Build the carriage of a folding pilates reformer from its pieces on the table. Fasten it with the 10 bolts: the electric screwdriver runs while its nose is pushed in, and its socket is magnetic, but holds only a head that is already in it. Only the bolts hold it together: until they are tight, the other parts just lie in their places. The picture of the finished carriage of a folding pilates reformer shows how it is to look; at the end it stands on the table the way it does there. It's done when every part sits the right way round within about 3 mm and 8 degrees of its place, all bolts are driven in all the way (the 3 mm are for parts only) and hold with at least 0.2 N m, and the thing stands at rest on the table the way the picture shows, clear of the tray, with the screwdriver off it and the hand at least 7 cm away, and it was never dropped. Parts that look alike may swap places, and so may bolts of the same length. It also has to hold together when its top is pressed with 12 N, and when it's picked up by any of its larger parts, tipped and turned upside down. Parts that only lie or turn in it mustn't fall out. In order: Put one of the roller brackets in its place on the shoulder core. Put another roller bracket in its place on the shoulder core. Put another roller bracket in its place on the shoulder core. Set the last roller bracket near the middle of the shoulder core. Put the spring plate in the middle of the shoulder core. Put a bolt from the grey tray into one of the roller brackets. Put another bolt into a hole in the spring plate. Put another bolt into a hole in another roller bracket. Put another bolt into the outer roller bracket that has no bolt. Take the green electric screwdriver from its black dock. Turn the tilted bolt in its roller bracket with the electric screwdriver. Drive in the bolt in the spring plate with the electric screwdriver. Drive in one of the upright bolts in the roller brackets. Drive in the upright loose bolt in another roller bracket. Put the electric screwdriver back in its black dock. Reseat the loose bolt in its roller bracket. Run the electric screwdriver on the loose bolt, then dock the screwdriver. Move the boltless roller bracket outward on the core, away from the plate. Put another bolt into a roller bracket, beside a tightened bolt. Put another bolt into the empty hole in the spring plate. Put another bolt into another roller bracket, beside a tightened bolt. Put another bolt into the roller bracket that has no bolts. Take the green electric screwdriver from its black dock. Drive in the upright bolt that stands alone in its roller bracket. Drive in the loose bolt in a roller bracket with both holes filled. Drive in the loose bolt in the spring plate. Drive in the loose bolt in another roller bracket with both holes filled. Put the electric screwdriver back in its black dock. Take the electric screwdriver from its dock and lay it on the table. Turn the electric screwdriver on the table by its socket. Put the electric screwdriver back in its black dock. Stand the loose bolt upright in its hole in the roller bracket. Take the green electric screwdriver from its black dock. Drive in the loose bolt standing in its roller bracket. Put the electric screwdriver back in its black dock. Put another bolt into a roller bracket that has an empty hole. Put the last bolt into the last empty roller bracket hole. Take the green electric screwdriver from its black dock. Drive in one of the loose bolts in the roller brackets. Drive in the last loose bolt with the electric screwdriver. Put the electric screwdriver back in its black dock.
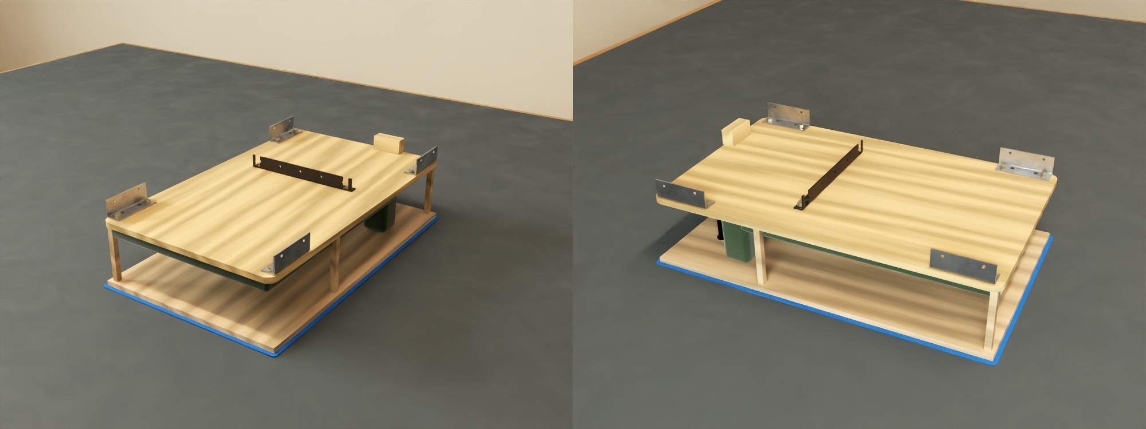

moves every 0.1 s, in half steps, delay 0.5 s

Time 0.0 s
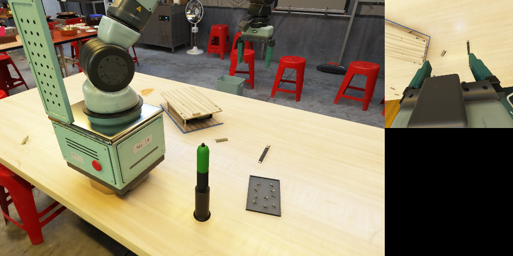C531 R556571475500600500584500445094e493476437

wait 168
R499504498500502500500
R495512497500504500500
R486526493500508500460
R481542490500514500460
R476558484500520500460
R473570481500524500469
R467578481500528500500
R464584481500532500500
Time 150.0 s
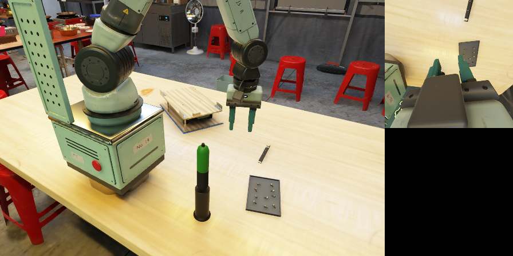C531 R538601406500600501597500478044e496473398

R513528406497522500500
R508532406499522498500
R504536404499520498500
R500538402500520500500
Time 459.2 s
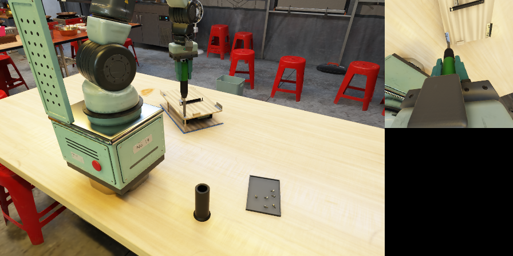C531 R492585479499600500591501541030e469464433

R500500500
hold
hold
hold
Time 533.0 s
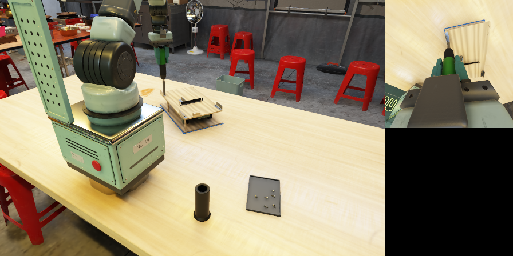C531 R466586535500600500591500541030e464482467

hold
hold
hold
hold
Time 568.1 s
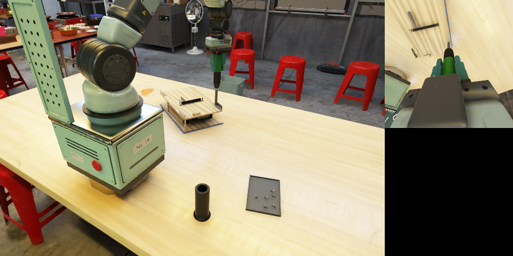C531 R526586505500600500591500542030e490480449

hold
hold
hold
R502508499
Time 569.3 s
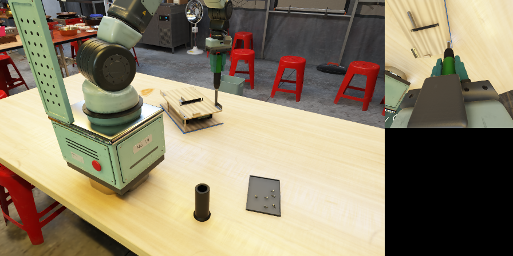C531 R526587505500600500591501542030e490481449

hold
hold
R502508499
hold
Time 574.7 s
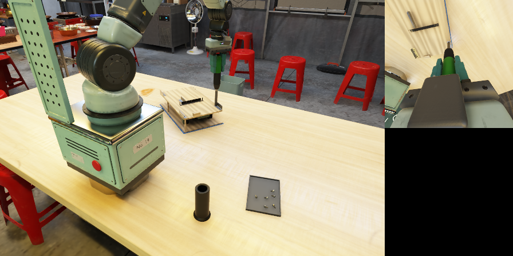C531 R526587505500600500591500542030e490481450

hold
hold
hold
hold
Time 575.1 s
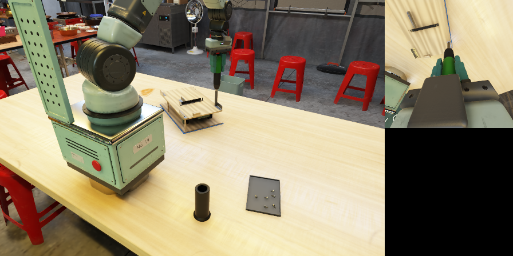C531 R526587505500600500591500542030e490481450

hold
hold
hold
hold
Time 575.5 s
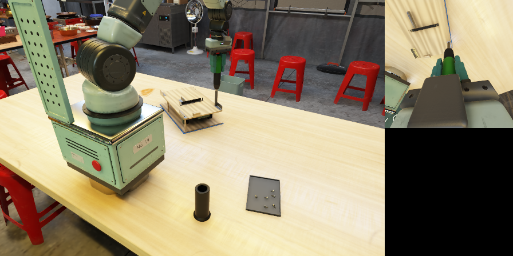C531 R526587505500600500591500542030e490481450

hold
hold
hold
hold
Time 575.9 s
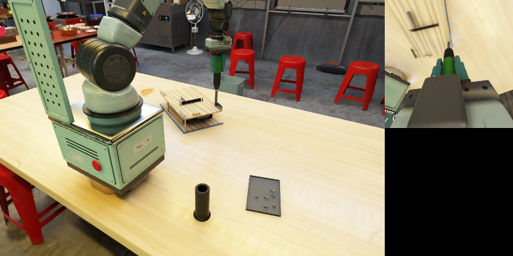C531 R526587505500600500591500542030e490481450

hold
hold
hold
hold
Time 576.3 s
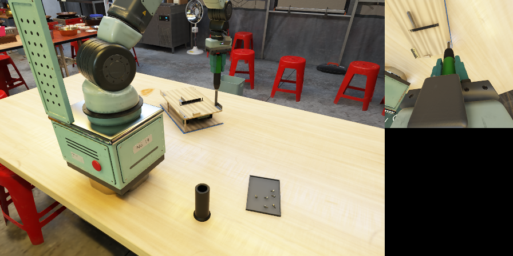C531 R526587505500600500591500542030e490481450

hold
hold
hold
hold
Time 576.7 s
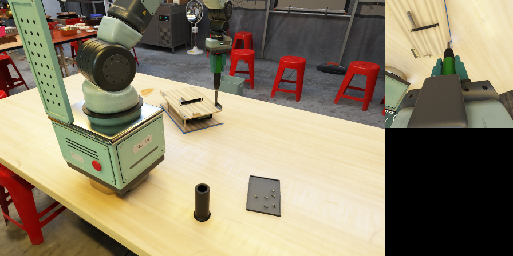C531 R526587505500600500591500542030e490481450

hold
hold
hold
hold
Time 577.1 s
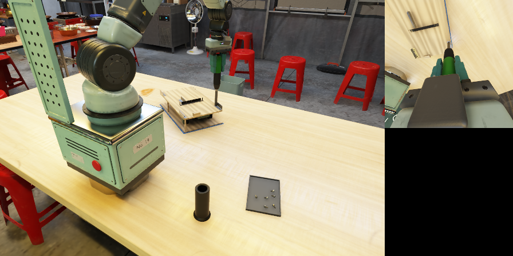C531 R526587505500600500591500542030e490481450

hold
hold
hold
hold
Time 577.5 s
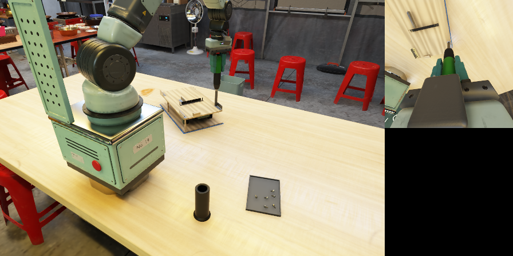C531 R526587505500600500591500542030e490481450

hold
hold
R500506497
R500500497
R502494499
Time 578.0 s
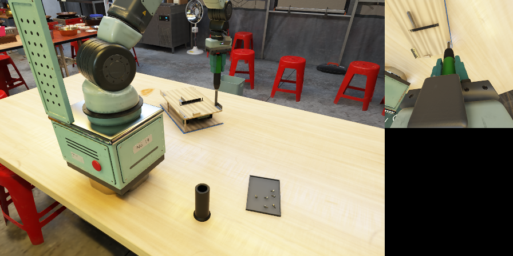C531 R526587505500600500591500542030e490481450

R500488500
R497480497
R495466494
R491462492
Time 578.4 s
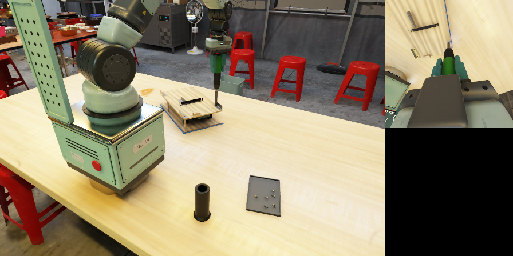C531 R526587505500600500591500542030e490480449

R477466486
R457476472
R440486459
R427492453
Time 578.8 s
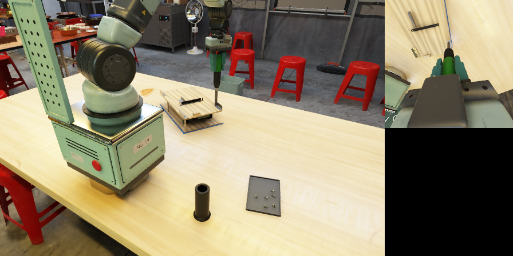C531 R526584504500600500591500542030e488478448

R421494446
R420494442
R424496444
R427500450
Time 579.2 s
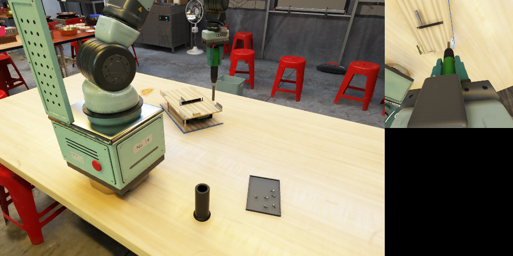C531 R519578500500600500591500542030e482472442

R438504459
R457508472
R474510483
R489510494
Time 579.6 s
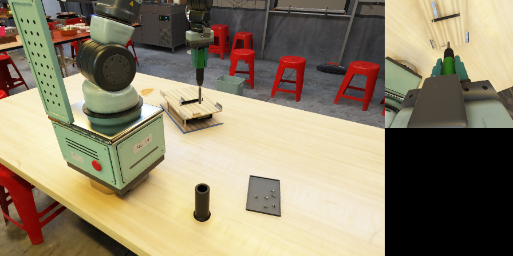C531 R503577489501600500591499542030e471465434

R497508497
hold
hold
hold
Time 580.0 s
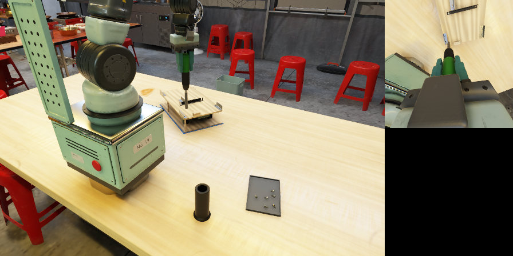C531 R492579481500600500591500542030e465462430

hold
hold
hold
hold
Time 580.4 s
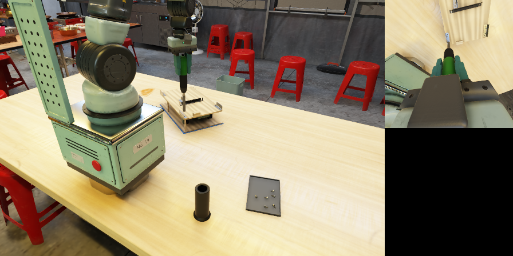C531 R491580480500600500591500542030e466462430

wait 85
R498498501
R497500503499500498500
R495504504496500495500
R492508507493500492500
R491510508492500491500
R493512504493500492500
R494512500
R497508497
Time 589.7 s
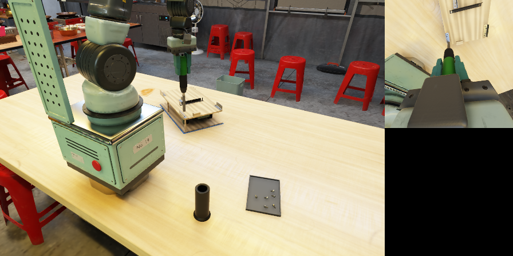C531 R491581481502600499591499542030e466462431

R499504498
hold
hold
hold
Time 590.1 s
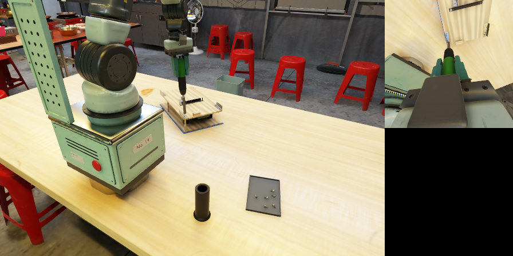C531 R489583482507600495591496542030e465463435

hold
hold
hold
hold
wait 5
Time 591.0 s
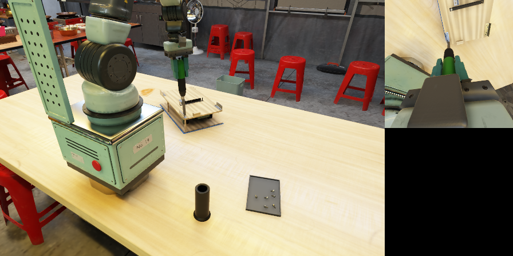C531 R489584481506600495591496542030e466464435

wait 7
R500500500
R499502498
R499504498
R502506499
R502510499
R502512499
R500514500
hold
hold
R502506499
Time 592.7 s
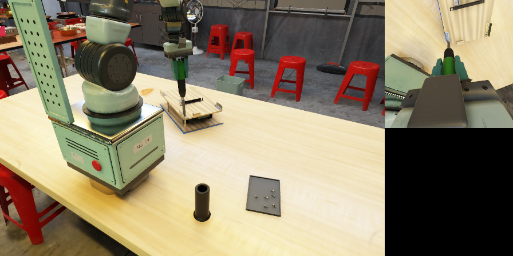C531 R489586481506600495591497542030e466464436

hold
hold
hold
hold
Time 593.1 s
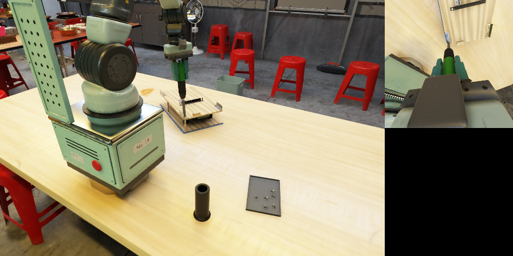C531 R489587481506600494590497543030e467464437

hold
hold
hold
hold
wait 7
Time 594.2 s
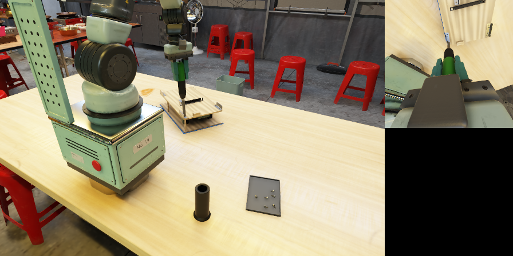C531 R489587481506600494591497542030e467464437

hold
hold
hold
hold
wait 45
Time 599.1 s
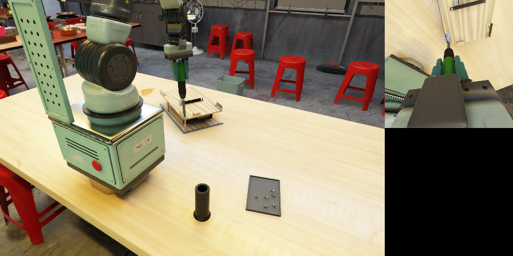C531 R489587481506600494591497542030e467464437

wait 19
R500504497
R500502497
R502500499
hold
hold
R499502498
R499500498
hold
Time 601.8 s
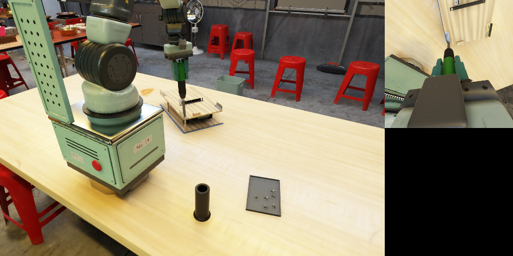C531 R489586481506600495591497542030e466464437

R502502499
hold
hold
hold
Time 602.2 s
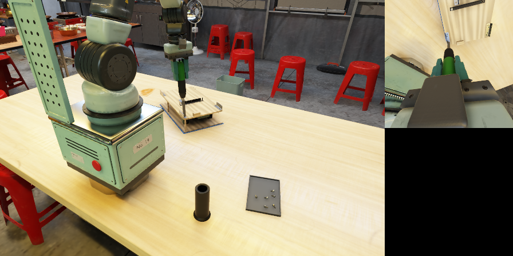C531 R489586481506600495591496542030e466464436

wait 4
R502502499
R503500497
R505500496501500502500
R506500495501500502500
R506500495501500502500
R508500493503500503500
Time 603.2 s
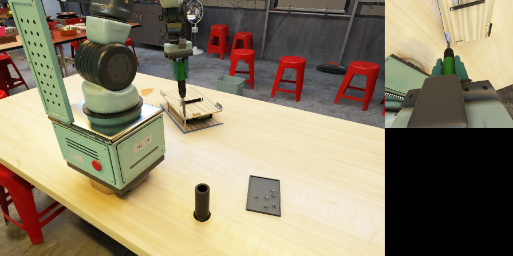C531 R489586481506600495591497542030e466464436

R509500492503500503500
R509500492503500503500
R508500493501500502500
R508500493501500502500
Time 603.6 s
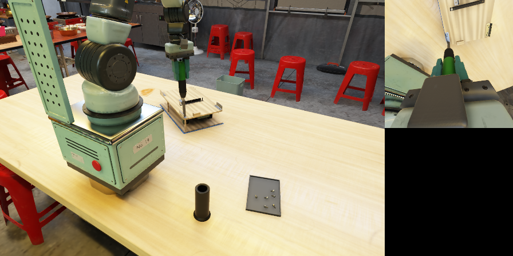C531 R490585481504600497591498542030e467464435

R506500495
R506500495
hold
hold
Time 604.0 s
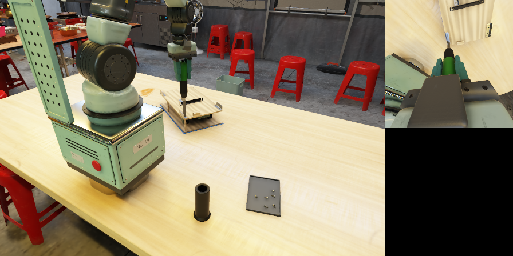C531 R491585479500600500591500542030e469464433

R503500497497500497500
hold
hold
R502500499
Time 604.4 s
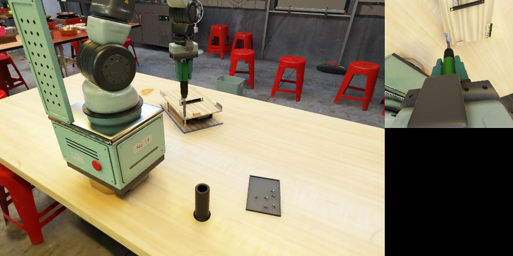C531 R492585479499600501591501542030e469464432

hold
hold
hold
hold
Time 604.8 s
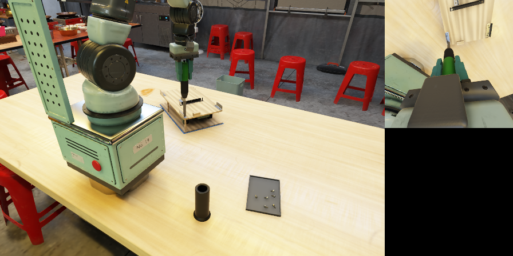C531 R492585479498600501591501542030e469464432

hold
hold
hold
hold
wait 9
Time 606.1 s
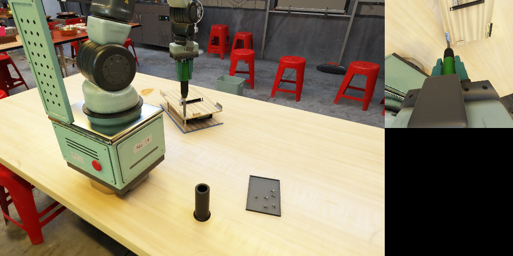C531 R492585479499600501591501542030e469464432

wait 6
R502504499
R502506499
R502508499
R502508499
hold
hold
hold
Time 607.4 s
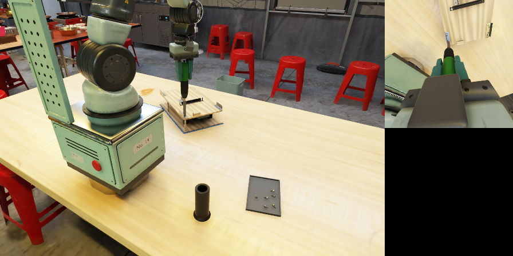C531 R492586479499600501591501542030e470464432

hold
R502506499
hold
hold
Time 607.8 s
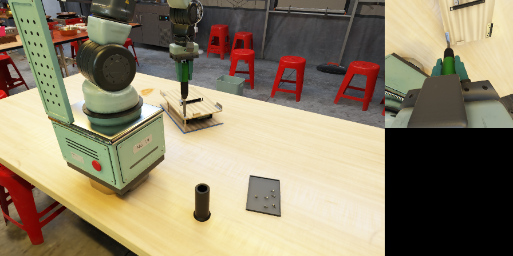C531 R492586479499600500591501542030e470464433

hold
hold
hold
hold
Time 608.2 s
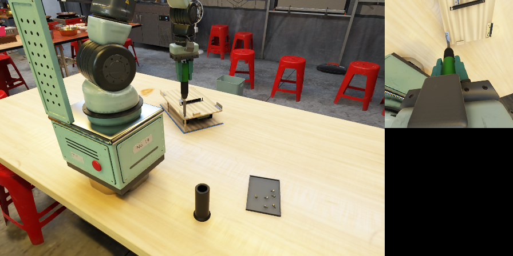C531 R492586479499600500591501542030e470464433

R502506499
hold
hold
hold
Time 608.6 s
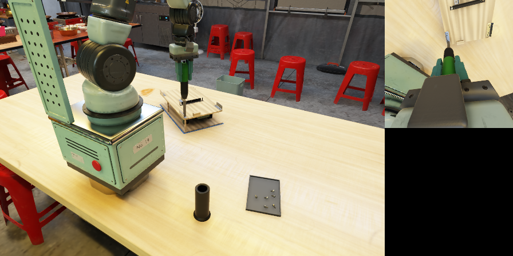C531 R492586479499600500591501542030e470464433

hold
hold
hold
hold
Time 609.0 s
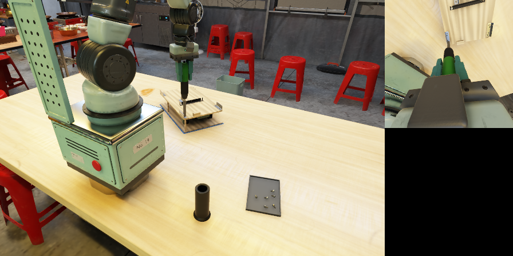C531 R492586479499600500591501542030e470464433

hold
R502508499
hold
hold
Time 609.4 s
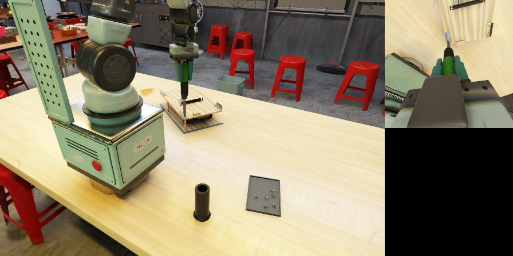C531 R492586478499600500591501542030e470464433

hold
hold
hold
hold
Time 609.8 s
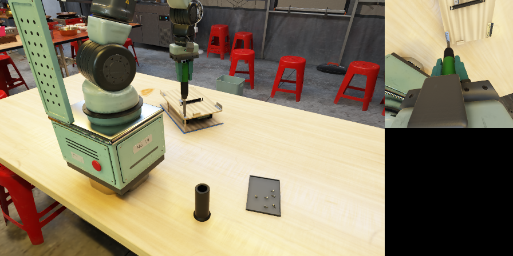C531 R492586479499600500591501542030e470464433

hold
hold
hold
hold
hold
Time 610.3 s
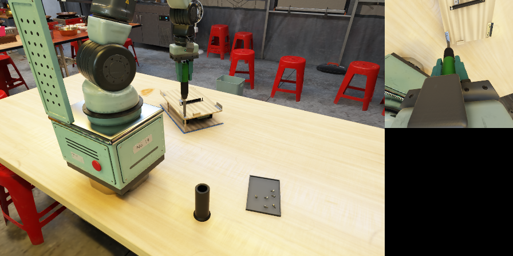C531 R492586478499600500591501542030e470464433

hold
hold
hold
hold
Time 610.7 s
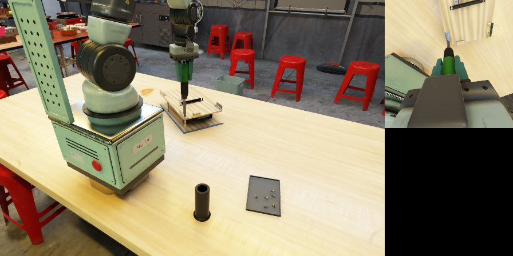C531 R492586478499600500591501542030e470464433

hold
hold
hold
hold
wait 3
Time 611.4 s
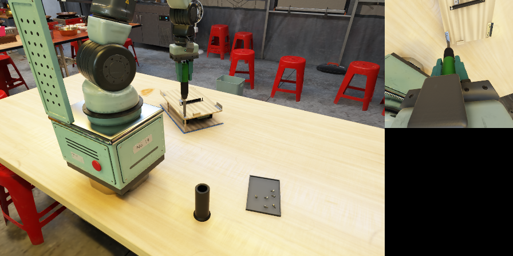C531 R492586479499600500591501542030e470464433

hold
hold
hold
hold
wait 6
